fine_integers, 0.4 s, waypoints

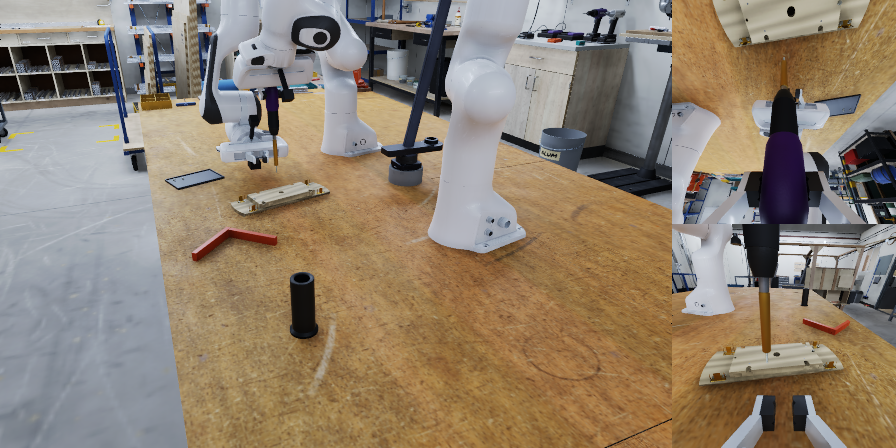R 403 -134 77, -4 99 -12, 100 5 4, 14. L 376 -60 272, 4 -47 -88, 100 9 0, 34. Camera 692 1173 509, -33 -84 -44, -93 37 0
40252,-13372,7654,-12416,-13484,-11481,1400,37639,-6013,27216,18547,20206,-4665,3402

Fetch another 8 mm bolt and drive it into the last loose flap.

42754,-14860,9110,-10887,-17998,-12798,800,31523,-1905,25155,18669,20222,-4518,12
